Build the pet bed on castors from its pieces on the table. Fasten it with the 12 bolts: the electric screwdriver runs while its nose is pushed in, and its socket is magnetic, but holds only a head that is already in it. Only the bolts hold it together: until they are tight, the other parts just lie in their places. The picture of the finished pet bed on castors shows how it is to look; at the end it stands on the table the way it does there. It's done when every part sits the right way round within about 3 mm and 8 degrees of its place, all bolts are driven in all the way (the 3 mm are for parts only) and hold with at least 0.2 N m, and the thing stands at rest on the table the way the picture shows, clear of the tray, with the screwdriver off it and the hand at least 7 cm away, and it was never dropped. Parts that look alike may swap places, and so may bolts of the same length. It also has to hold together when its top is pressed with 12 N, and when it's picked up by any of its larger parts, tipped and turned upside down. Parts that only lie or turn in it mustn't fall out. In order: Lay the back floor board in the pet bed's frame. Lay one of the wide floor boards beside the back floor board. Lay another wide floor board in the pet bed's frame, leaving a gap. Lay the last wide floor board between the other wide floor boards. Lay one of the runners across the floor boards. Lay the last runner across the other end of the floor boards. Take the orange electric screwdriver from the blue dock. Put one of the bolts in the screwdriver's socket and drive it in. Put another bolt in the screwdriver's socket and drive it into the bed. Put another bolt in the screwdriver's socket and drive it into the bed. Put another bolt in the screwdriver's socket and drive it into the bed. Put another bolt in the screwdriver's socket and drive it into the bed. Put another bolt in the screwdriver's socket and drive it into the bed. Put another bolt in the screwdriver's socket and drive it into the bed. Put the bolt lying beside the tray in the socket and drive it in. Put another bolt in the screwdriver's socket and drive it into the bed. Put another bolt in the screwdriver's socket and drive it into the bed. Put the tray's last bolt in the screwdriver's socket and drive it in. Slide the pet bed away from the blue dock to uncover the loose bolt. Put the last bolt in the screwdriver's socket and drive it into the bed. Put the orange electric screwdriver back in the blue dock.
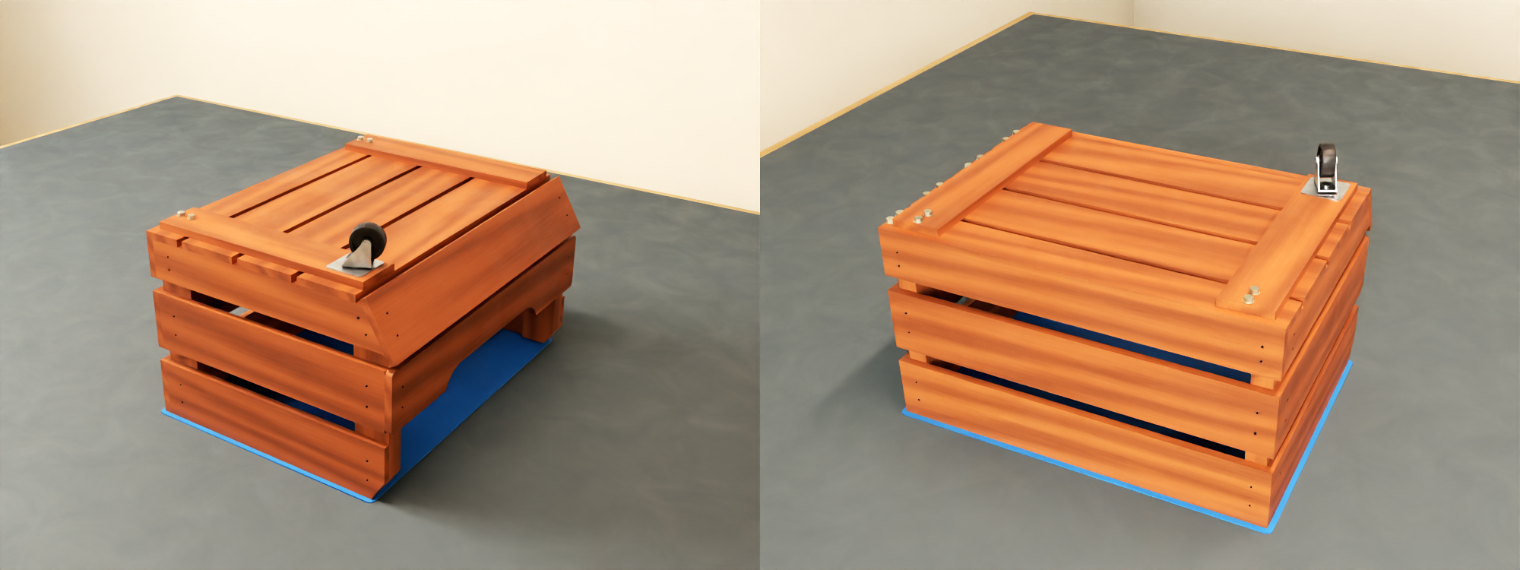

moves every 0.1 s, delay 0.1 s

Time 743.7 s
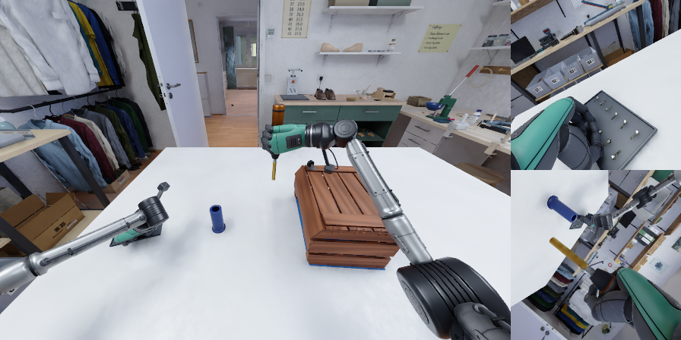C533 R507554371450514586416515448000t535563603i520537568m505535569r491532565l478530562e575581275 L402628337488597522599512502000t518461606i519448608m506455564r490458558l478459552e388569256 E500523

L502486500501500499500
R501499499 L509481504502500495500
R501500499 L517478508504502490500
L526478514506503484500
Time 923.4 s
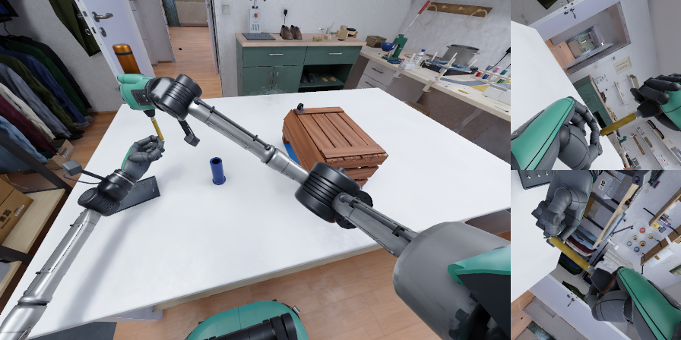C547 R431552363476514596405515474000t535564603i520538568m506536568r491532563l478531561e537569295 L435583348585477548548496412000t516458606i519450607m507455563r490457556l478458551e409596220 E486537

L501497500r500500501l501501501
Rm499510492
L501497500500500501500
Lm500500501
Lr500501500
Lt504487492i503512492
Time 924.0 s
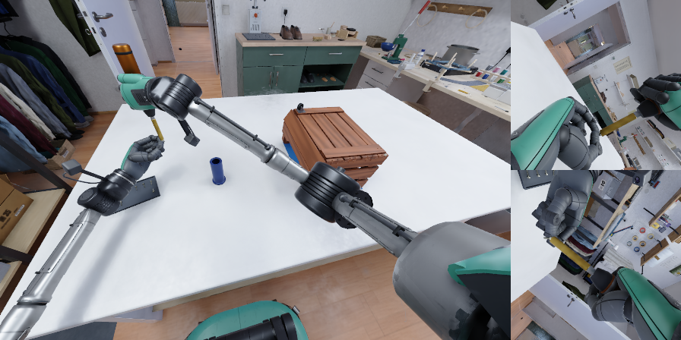C547 R431552363476514596405515474000t535564603i520538568m505536568r491532563l478531561e537569295 L435583348585478547548496412000t516458606i519450608m507455564r490457557l479459552e409595220 E486537

L500500500500500500500t503489493i502510493
L500502501500500499500t503490494i502509494
L501504501t503492495i502508495
R500502500 L501504501501500499500
L501503501i502507495
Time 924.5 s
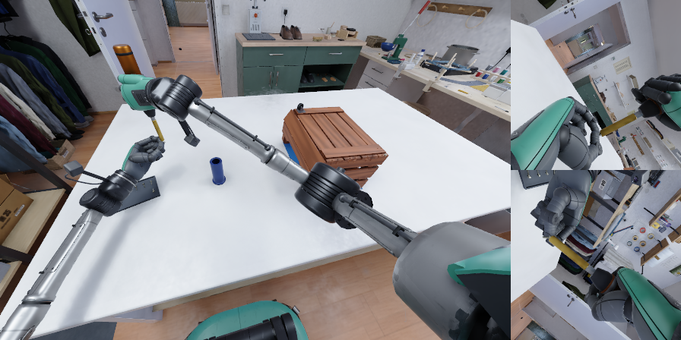C547 R431553363476514596404515474000t535564603i520538568m505536568r491533563l478531561e537570295 L435584348585477547548496412000t516458606i519450608m507455564r490458557l479459552e411597221 E486537

Rr499511490 L501503501
L500502500499500501500
L500503499499500502500
L500505499499500503500
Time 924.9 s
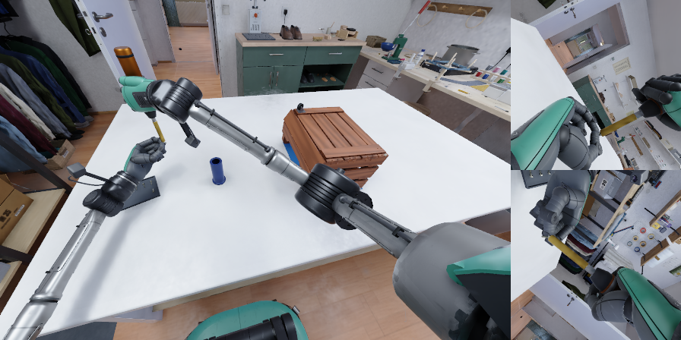C547 R431553363476513596404515475000t535564603i520538568m505536568r491532563l478531561e537570294 L435585349585476547547496412000t516458606i519450608m507455564r490458557l479459552e411597221 E486537

L500507500500500503500
Rm500510491 L500507500500500503500t503493495
L500506500501500503500
L499504499501500503500
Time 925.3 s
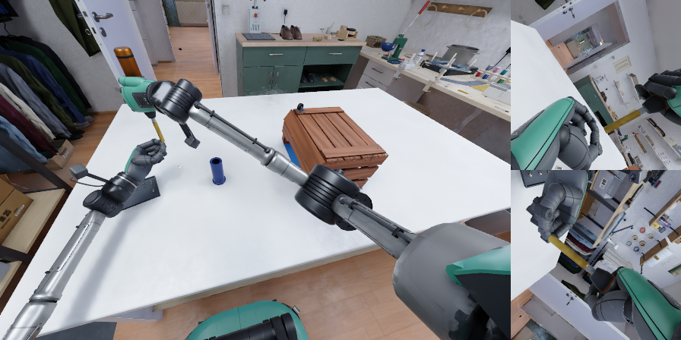C547 R431553363477512596404515475000t535564603i520538568m505536568r491532563l478531561e537570294 L435588349586480547548498412000t516458606i519450607m507455564r490458557l479459552e412597221 E486537

Lt503492495m500500499r500499499
L500500500i502508495l500500499
hold
Rm500510492
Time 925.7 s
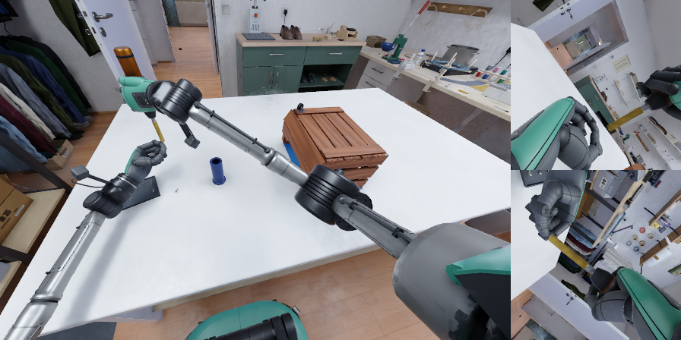C547 R431553363477512596404515475000t535564603i520538568m505536567r491532563l478531561e537571294 L435589349586481547548500412000t516459606i519450607m507455564r490457557l478459552e412597222 E486537

Li502507495
hold
Rr498511491
hold
